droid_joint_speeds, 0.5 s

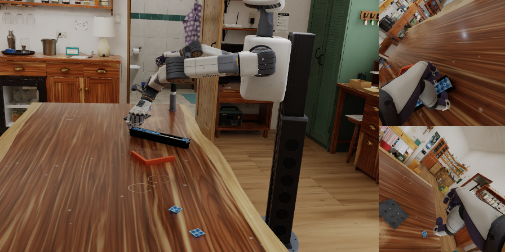R joints 20 74 -15 125 32 -58 44, 561 -380 270, 46 -14 -88, 89 3 46, 26, tips 16 19 106, 17 76 107, 6 44 74, -10 40 66, -21 39 60. L joints 82 2 -111 66 63 -92 136, 615 41 41, 4 -2 -100, -42 -91 0, 27, tips 16 -18 106, 16 -76 107, 6 -44 74, -10 -41 66, -21 -39 59. Torso joints 667. Base. Camera 229 1787 574, 7 -96 -28, -99 -9 5

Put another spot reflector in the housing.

[0.00, 0.00, 0.00, 0.00, 0.00, 0.00, 0.00, 0.72, 0.000, 0.000, 0.000, 0.000, 0.000, 0.000, 0.000, 0.000, 0.000, 0.000, 0.000, 0.000, 0.000, 0.000, 0.000, 0.06, 0.03, 0.04, 0.06, 0.02, -0.06, -0.01, 0.72, 0.000, 0.000, 0.000, 0.000, 0.000, 0.000, 0.000, 0.000, 0.000, 0.000, 0.000, 0.000, 0.000, 0.000, 0.000, 0.000, 0.000, 0.000, 0.000]
